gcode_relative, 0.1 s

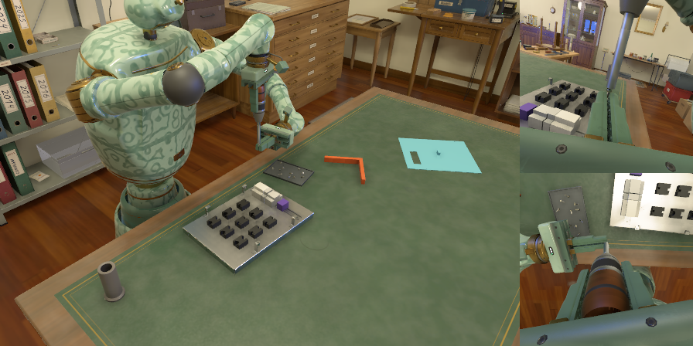R 438 48 280, 0 0 -100, 0 -100 0, 38. L 441 57 134, -9 -99 7, -100 9 0, 2. Base. Camera 930 -903 775, -38 73 -57, 89 45 -1

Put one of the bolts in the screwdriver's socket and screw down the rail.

T1 G91 G1 X0.0 Y0.0 Z0.0 A0.0 B0.0 C0.0 S27.7
T2 G91 G1 X-0.4 Y-0.8 Z0.6 A0.0 B0.0 C0.0 S0.0
